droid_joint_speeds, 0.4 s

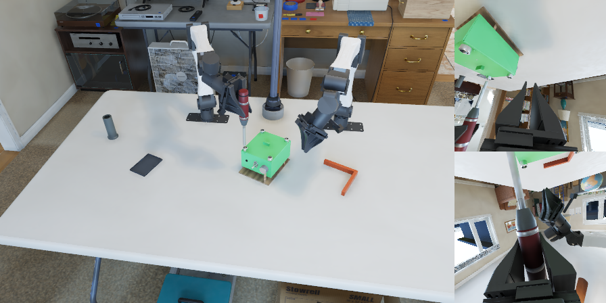R joints 22 -15 116 7 54 -12, 393 -67 267, 50 83 -24, -86 51 -3, 33. L joints 15 9 91 50 63 -38, 435 146 161, 32 -56 -76, 87 50 0, 14. Camera 1448 96 979, -75 -17 -64, -18 98 -5

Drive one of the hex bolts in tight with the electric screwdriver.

[0.00, 0.02, -0.01, -0.01, -0.01, 0.00, 0.69, 0.00, 0.00, 0.00, 0.00, 0.00, 0.00, 0.81]
